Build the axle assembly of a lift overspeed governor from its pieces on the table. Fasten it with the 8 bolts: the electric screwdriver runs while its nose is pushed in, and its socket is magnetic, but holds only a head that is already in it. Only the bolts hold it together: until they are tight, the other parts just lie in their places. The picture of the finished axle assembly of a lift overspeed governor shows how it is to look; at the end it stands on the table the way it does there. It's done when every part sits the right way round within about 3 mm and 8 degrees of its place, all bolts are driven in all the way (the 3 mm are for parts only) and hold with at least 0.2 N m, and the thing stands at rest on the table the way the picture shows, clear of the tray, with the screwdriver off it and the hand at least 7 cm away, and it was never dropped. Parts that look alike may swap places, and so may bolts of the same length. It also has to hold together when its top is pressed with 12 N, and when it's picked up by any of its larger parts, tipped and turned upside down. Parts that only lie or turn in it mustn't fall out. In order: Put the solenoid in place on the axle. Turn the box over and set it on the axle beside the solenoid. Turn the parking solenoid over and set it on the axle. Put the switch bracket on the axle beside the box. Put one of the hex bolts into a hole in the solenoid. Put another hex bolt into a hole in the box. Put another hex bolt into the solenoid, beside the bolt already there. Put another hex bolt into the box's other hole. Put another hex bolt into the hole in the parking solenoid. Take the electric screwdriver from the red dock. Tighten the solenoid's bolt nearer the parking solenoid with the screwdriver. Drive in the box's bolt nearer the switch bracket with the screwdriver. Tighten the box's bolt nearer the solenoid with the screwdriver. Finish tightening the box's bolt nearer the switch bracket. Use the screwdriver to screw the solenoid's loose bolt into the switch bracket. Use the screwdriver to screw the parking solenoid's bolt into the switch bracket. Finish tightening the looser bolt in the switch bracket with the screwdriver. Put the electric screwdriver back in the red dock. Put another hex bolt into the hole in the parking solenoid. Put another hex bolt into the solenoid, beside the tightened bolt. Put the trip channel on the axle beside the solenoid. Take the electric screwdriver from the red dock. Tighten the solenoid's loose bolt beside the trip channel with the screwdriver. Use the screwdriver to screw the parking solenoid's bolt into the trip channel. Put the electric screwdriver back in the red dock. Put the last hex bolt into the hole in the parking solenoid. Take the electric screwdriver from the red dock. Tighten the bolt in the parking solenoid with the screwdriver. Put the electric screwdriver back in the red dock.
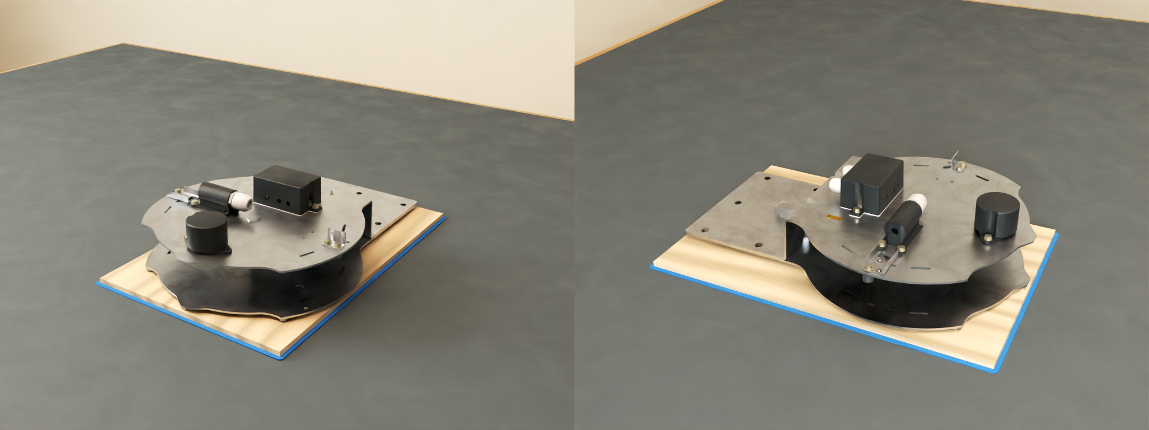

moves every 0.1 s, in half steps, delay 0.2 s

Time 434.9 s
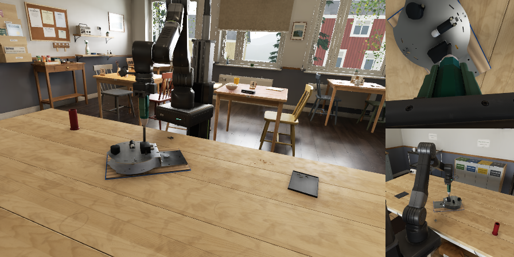C520 R457566470499600501516499599031e483455542

R500496504
hold
hold
R499498503
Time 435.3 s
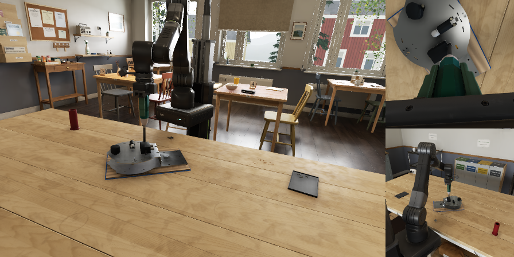C520 R457566470499600501516500599031e483455543

R499500503
R499502503
R499504503
hold
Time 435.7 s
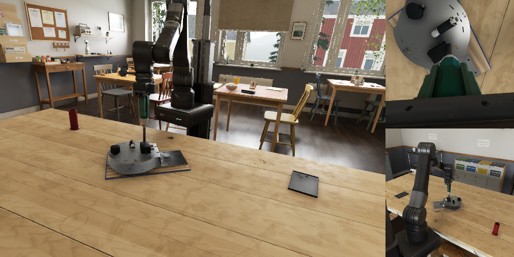C520 R457566470499600500516500599031e483455543

hold
hold
hold
hold
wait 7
